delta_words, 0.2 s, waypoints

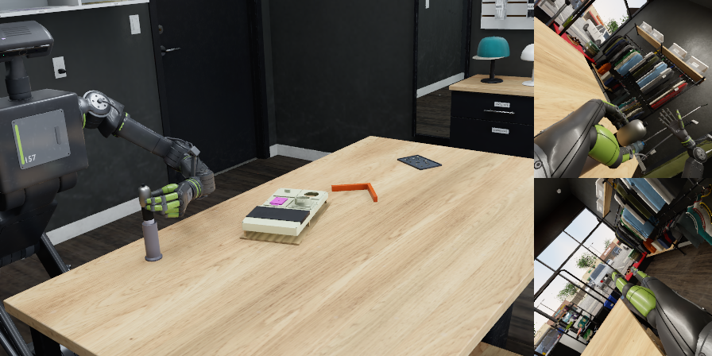R -657 449 1210, 100 0 -2, -2 0 -100, 49, tips 69 88 87, 34 146 93, 6 157 97, -23 148 93, -49 124 82. L -350 567 1527, -90 -1 -44, -44 0 90, 32, tips 16 -23 124, 24 -70 125, 6 -69 125, -11 -42 56, -22 -42 51. Base. Camera 731, -2 32 95, 100 6 0

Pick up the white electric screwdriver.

R right 1 tipaway 0 open 1t499500501i499500500m500499501r500500500l499500501 L down 1 tipaway 0 open 13t500507500i500493500m500493500r500501504l500501503 B500500500
